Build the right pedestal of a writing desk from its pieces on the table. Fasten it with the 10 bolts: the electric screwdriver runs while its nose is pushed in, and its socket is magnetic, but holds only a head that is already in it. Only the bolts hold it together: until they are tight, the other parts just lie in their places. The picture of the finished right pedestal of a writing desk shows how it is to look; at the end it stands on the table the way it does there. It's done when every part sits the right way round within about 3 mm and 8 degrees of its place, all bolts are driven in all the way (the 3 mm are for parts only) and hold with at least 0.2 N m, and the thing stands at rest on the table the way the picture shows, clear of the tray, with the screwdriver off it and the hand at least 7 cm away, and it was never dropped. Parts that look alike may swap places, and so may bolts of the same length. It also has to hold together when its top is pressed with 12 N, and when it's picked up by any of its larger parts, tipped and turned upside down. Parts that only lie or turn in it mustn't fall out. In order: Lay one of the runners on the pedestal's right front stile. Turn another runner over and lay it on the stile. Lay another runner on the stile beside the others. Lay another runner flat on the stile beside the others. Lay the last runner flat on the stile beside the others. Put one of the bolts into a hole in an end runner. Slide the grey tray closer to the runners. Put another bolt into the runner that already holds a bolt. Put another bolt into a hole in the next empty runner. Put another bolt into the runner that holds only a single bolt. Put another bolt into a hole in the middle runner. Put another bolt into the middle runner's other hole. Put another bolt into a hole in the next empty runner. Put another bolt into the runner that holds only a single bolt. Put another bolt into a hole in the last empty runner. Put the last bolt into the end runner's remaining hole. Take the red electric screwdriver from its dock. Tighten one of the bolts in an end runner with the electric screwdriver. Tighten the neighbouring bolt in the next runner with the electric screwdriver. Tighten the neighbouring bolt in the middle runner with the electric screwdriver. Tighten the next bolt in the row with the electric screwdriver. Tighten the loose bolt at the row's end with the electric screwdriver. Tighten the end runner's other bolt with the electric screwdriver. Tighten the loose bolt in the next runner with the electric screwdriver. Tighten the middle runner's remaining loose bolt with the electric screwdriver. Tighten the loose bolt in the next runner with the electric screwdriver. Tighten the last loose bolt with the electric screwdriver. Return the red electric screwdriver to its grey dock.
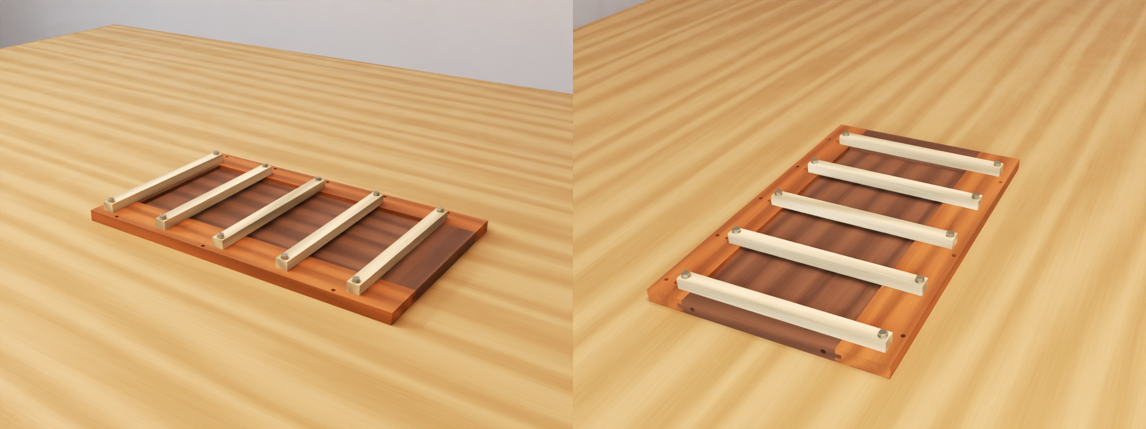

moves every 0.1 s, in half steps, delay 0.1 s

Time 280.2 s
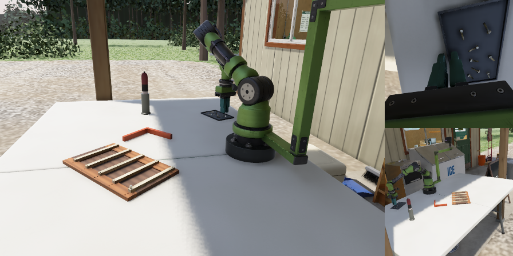C519 R544593580500600499416500445011e514500518

R502510500
R502510500
R500510500
R500508500
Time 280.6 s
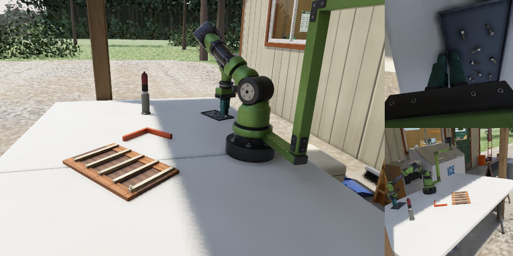C519 R544595580500600499416500445011e514501519

R500500500
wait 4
R500500500500500500489
hold
hold
hold
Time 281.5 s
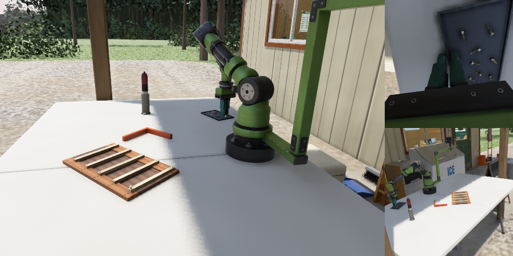C519 R544595580500600499416500445006e514501519

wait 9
R498502500500498500500
R496502499500496500500e490508500
R490502500500492500500
R484502499500486500500e485510495
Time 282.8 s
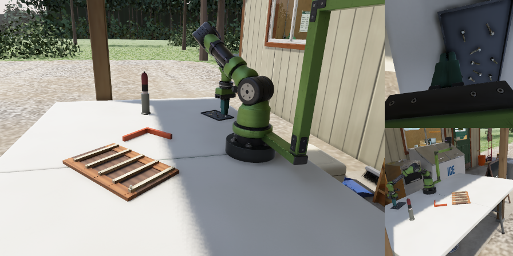C519 R544595580500600500417500445003e514502519

R476504499500482502500
R472504497500478502500e483508493
R464504495498474502500
R458504496498472502500e482504488
